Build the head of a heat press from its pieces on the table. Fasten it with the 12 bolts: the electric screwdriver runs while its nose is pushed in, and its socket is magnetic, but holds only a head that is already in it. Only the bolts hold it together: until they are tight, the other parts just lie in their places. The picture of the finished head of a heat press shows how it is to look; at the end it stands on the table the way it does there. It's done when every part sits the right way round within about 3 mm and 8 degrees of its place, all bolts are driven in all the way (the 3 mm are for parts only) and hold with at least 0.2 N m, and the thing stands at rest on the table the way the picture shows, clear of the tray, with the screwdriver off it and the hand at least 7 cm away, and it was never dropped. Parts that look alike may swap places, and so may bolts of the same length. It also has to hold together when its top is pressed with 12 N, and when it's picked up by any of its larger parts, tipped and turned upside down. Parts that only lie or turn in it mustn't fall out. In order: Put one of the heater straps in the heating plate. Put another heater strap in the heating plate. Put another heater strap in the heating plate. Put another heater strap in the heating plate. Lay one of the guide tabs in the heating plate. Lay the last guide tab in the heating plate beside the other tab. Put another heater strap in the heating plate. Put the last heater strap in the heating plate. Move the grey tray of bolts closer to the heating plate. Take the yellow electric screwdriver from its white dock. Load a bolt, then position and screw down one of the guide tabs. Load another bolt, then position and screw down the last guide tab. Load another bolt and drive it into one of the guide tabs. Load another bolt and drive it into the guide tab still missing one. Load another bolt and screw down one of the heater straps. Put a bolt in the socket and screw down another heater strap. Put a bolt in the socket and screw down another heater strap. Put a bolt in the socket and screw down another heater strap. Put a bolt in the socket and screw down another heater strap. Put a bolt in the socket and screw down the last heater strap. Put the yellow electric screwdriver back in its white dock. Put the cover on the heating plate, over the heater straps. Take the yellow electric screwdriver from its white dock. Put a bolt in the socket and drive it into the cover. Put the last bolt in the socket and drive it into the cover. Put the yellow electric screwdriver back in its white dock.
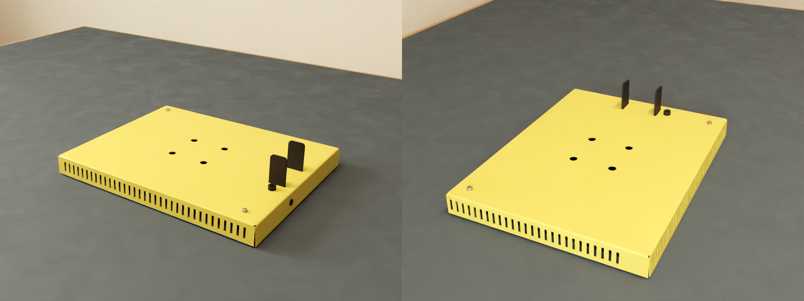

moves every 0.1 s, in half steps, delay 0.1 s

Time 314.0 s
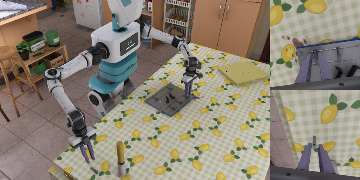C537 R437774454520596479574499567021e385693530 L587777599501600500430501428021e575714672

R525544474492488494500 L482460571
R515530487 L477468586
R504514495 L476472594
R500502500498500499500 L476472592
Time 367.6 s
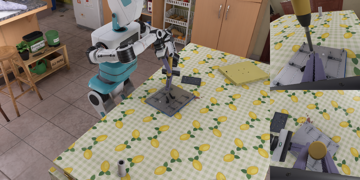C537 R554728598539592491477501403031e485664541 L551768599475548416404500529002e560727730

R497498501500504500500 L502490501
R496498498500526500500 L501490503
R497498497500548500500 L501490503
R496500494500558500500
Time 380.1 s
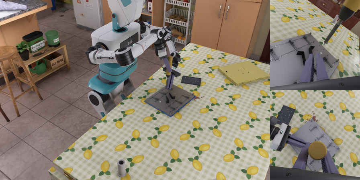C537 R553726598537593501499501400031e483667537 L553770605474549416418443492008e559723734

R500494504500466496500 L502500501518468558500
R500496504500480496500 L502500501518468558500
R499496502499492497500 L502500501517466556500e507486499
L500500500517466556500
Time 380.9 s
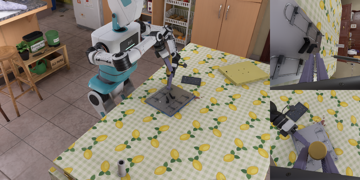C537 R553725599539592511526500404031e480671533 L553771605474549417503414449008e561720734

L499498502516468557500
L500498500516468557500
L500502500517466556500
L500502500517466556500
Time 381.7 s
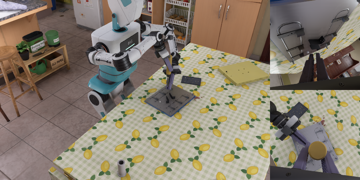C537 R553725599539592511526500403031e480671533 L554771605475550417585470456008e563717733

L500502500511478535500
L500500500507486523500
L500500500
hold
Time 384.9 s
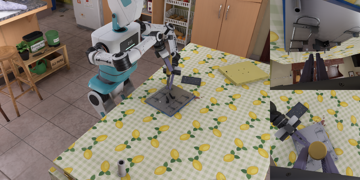C537 R553725599539592511526500403031e480671533 L554771605475550417596500471008e563716733

hold
hold
hold
hold
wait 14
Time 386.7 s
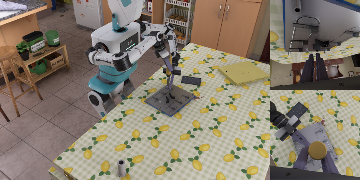C537 R553725599539592511526500403031e480671533 L554771605475550417596500471008e563716733

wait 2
R495498496500504500500e495492498 L500500500498502495500
R484500482501514503500 L498500499497508483500
R471500463500528504500 L496500498497514468505
R456502441499542506500 L496500498494520454500
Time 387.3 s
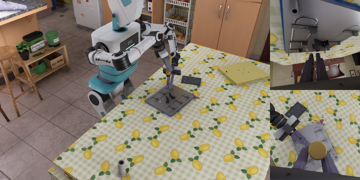C537 R552725598538592509521501402031e478670533 L554771605476550417595494468008e563715733

R444502425499550506500 L498498499492524444503
R437502420500556504500 L496500500494528440500
R435502419498558504500e443482477 L496500498496528439500
R433502420497560501500 L498498499498528440500
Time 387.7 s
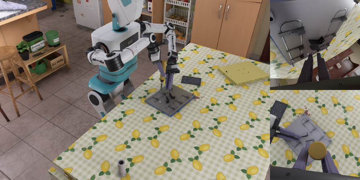C537 R540726583536593496485501401031e468668527 L553771605482554418577457454013e564714733

R434504422498558499500 L498498499498530440500
R439504425496556498500 L496498498498532440500
R449504433496548498500 L496500498500532441500e507496490
R463504451497536497500 L496500498502532442500
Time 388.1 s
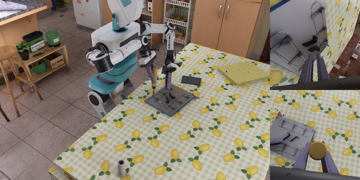C537 R526727565531593479444500417031e456666522 L552770605489559420538428442011e565715732

R476502470497524497500 L496500498504532443504
R490500487 L496500498504532443500
L496500500505534443503
R500498500 L496500500507534444500
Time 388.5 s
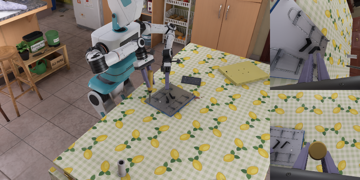C537 R521728558529592472429501429031e451666521 L551770604497563422488423438011e566714729

L494500499507534444500
L496500498509534445500
L496500498511536446500
L496500498514536445500e517490471
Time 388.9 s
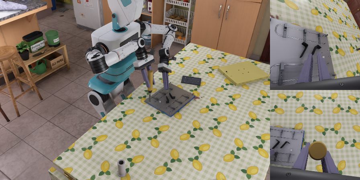C537 R521728558528592472430500429031e451666521 L550770604505567426442441443014e568715725

L496498500513536447504
L498498499515536447500
L498506495515534452500
L502514486513528462500
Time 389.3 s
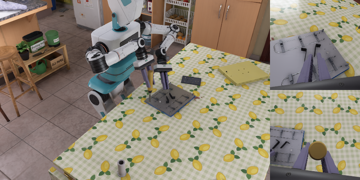C537 R521728558528592472430500429031e451666521 L549770604514570430411478461017e571713719

L506522476510520474500
L505526474506510487500
L503524477502504495500
L500514489501500498503
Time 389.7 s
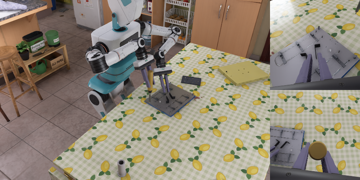C537 R521728558528592472430500429031e451666521 L550774599518571432403500475018e574715710

hold
hold
hold
L500500500499500502495
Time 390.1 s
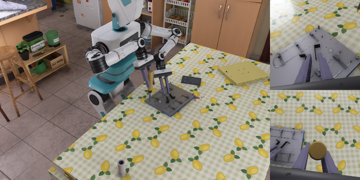C537 R521728558528592472430500429031e451666521 L550776598518571432403501475021e574716709

hold
L502500501
L500500500500500500505
hold
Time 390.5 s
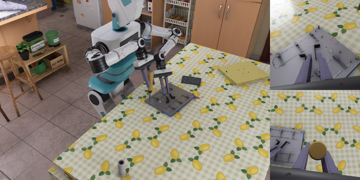C537 R521728558528592472430500429031e451666521 L550776598518571432403500475016e574716709

hold
hold
hold
hold
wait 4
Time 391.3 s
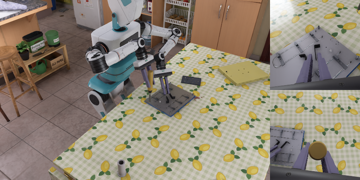C537 R521728558528592472430500429031e451666521 L550776598518571432403500475016e574716709

hold
hold
hold
hold
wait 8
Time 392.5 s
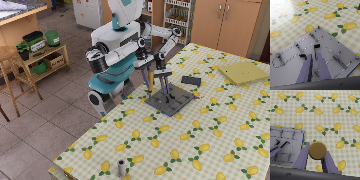C537 R521728558528592472430500429031e451666521 L550776598518571432403500475016e574716709

L500504496
L500510491
L503514488
L506516487
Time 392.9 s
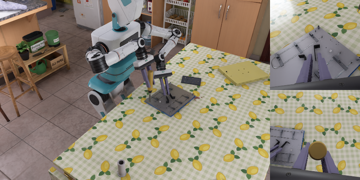C537 R521728558528592472430500429031e451666521 L550777597518571432403500475016e574717708

L504514486
L502510490
L501504494
hold
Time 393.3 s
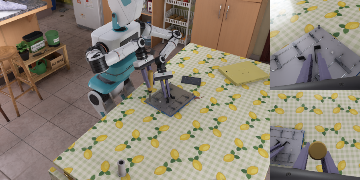C537 R521728558528592472430500429031e451666521 L551780594518571432403500475016e574719705

hold
L499500502500500500484
hold
L500500500
Le503494497
hold
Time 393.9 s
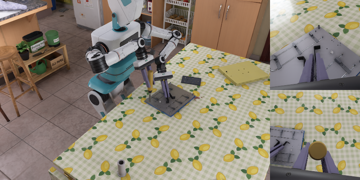C537 R521728558528592472430500429031e451666521 L551780594518571432403500475002e574719705

hold
hold
hold
hold
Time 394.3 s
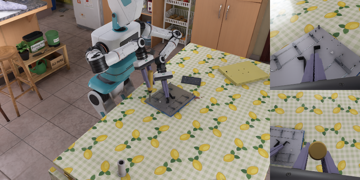C537 R521728558528592472430500429031e451666521 L551780594518571432403500475001e574718705

hold
hold
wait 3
L499490502
L499470502
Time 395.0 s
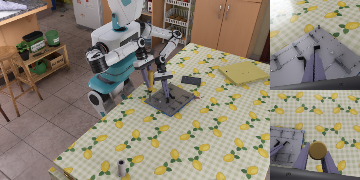C537 R521728558528592472430500429031e451666521 L551780594518571432403500475001e574718705

L498454499499496506500
L497448497497490516500
L492458492495482531500
L487476490496474544500
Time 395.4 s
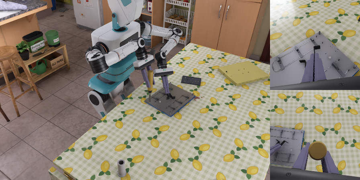C537 R521728558528592472430500429031e451666521 L550770593515572432405491470001e575715705

L483488488497468551500e502498496
L480496487499468556500
L481498485499468556500
L482498486502466555500
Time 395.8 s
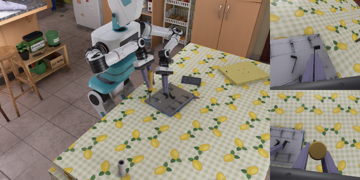C537 R521728558528592472430500429031e451666521 L547768591502574433425456450001e576714705

L482496486504466554500
L481494485507466553500
L480494487510466552500
L482496487511466553500
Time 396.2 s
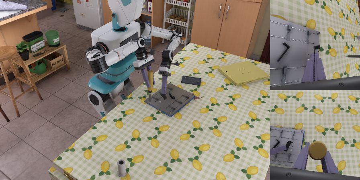C537 R521728558528592472430500429031e451666521 L543767587488575435465436432001e575717703

L481496489513466554500e502506486
L481494489514464552500
L482494487517466551500
L481496489519466550500
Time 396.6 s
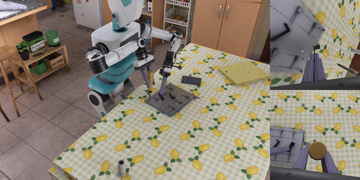C537 R521728558528592472430500429031e451666521 L539766585474575439511439421001e575719699

L483496490522466549500
L483496488524466550500
L484498486525468548500
L485498489527468547500
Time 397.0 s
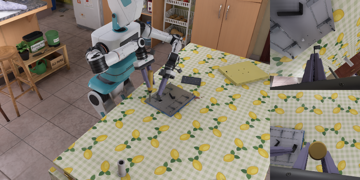C537 R521728558528592472430500429031e451666521 L535766582461573444551466421001e574722695

L486508492525472542500e498506479
L488526492521478531500
L492536494513486519500
L497540501505492509500
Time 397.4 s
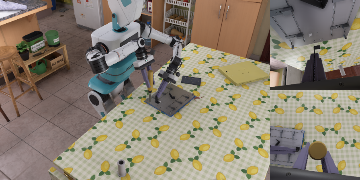C537 R521728558528592472430500429031e451666521 L532769580451571448571497429001e574724690

L501528503501498503500
L502514501500500500500
hold
L500500500
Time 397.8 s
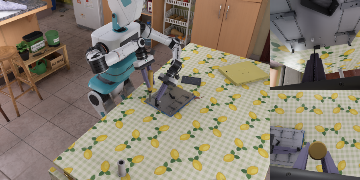C537 R521728558528592472430500429031e451666521 L532774580451570448572500431001e572727690

hold
hold
hold
hold
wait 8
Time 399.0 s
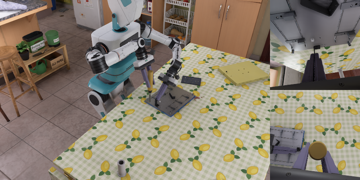C537 R521728558528592472430500429031e451666521 L532774580451570448572499431001e572727690

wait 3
L496502500
L496504500
L498506499
L501508498
L500506500
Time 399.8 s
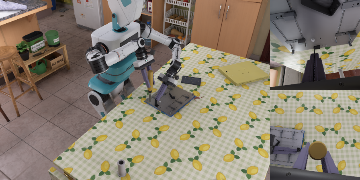C537 R521728558528592472430500429031e451666521 L532775580451570448572499431001e572728690

hold
hold
hold
hold
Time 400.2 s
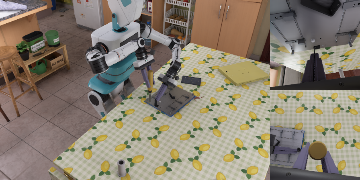C537 R521728558528592472430500429031e451666521 L531775580451570448572499431001e572728690

hold
hold
hold
R504498506500494500500
R514498517501482503500
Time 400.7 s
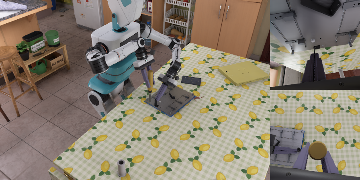C537 R521728558528592472430500429031e451666521 L531775580450570448572499431001e572728690

R526500529501468503500
R536502542502454501500e516504503
R539506550501446498500
R541508551501446498500
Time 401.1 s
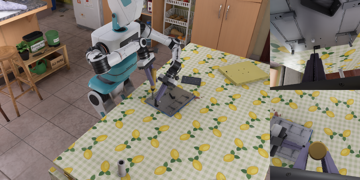C537 R527729565534592482452500412031e454667521 L531775580450570448572499431001e572728690

R535520544501452498500
R525540533499466497500
R510558522499482497500
R501562513
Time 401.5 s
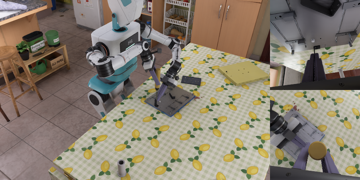C537 R534736574539592493482500402031e458672521 L531775580450570448572499431001e572728690

R494558508e508522497 L502502501
R496546505
R498530504
R497514501
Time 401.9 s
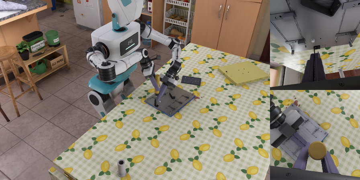C537 R533747576539592493483500402031e461677520 L531775580450570448572499431001e572728690

hold
hold
hold
hold
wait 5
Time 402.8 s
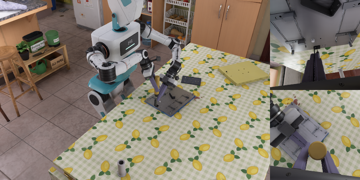C537 R533749576539592493483500402031e461678520 L531775580450570448572499431001e572728690

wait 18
R502502501
R502506501
R499506502
R499506502
hold
